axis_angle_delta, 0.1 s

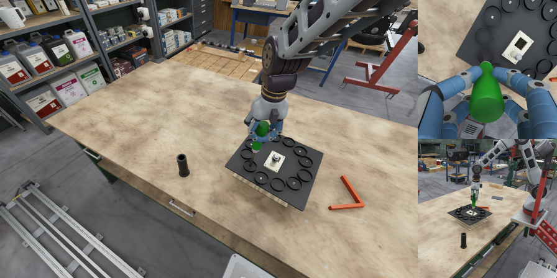R 662 277 278, 4 0 -100, 49 -87 2, 11, tips 21 -14 144, 18 14 144, -18 4 141, -18 -6 142. Base. Head 30 48. Camera 248 229 684, 58 33 -74, 50 -87 0

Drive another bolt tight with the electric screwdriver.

position: 0.0 0.0 0.2; rotation: 0.40 -0.92 0.00 0.1; gripper: 0.0; thumb: -0.2 2.6 -1.5; index: 0.0 -4.0 -2.6; middle: 0.0 -2.9 -2.2; ring: 0.0 3.1 -2.3
base: 0.0 0.0 0.0
